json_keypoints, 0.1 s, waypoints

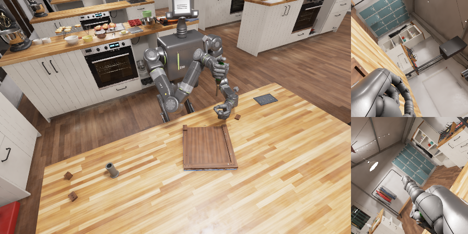R 473 35 469, 78 62 2, 62 -78 5, 0, tips 66 95 80, 22 42 73, 5 40 72, -11 37 70, -28 42 74. L 427 -13 189, -14 -97 19, -99 14 -1, 0, tips 18 -43 105, 20 -52 107, 6 -45 62, -10 -43 56, -22 -42 51. Base. Camera 1011 -471 850, -68 25 -69, 41 91 -7
{"right": {"points": [379.0, -40.1, 466.2, 466.4, 42.7, 468.4, 478.9, 27.1, 469.3], "thumb": [66.0, 95.1, 79.8], "index": [21.6, 41.6, 72.7], "middle": [5.2, 40.0, 72.0], "ring": [-11.1, 37.2, 70.3], "little": [-28.5, 42.4, 73.8]}, "left": {"points": [444.0, 103.6, 166.3, 417.3, -11.6, 189.0, 437.1, -14.4, 189.2], "thumb": [18.0, -42.8, 105.2], "index": [19.6, -52.0, 107.4], "middle": [6.5, -45.5, 62.4], "ring": [-9.7, -43.1, 56.2], "little": [-21.8, -41.6, 50.8]}, "base": [0.0, 0.0, 0.000]}

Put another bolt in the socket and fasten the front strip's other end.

{"right": {"points": [376.7, -84.0, 436.0, 474.6, -13.8, 437.5, 484.8, -31.0, 438.5], "thumb": [62.9, 96.5, 79.9], "index": [22.6, 43.8, 70.3], "middle": [5.6, 41.3, 67.3], "ring": [-11.1, 37.7, 66.6], "little": [-28.5, 42.6, 72.4]}, "left": {"points": [443.2, 103.6, 166.3, 416.5, -11.7, 188.4, 436.7, -14.5, 188.7], "thumb": [18.8, -47.2, 102.3], "index": [20.6, -46.8, 103.5], "middle": [6.5, -44.6, 63.3], "ring": [-9.8, -43.1, 56.5], "little": [-21.5, -41.6, 50.7]}, "base": [0.0, -0.7, 0.000]}
